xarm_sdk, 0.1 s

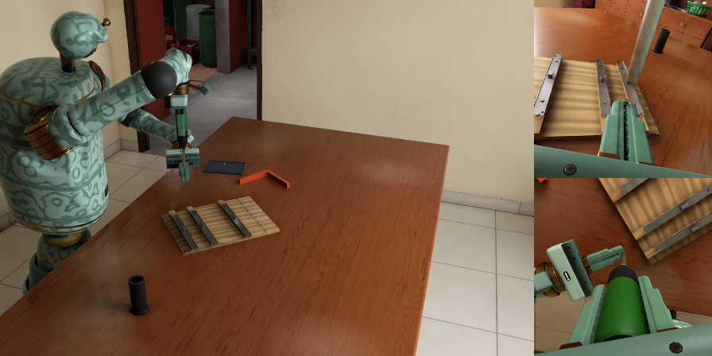R 401 40 274, 1 0 -100, 0 -100 0, 34. L 400 51 102, 8 -96 -27, -100 -9 0, 2. Base. Camera 504 -1623 937, 9 89 -45, 100 -10 1
right.set_servo_cartesian([400.6, 40.4, 274.0, 179.7, -0.5, 0.1])
right.set_gripper_position(260)
left.set_servo_cartesian([399.9, 51.3, 102.0, 179.7, -74.5, -84.7])
left.set_gripper_position(14)
base.move(0.0, 0.0, 0.0)

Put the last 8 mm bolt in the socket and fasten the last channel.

right.set_servo_cartesian([401.1, 40.6, 265.6, 179.7, -0.5, 0.1])
right.set_gripper_position(0)
left.set_gripper_position(0)
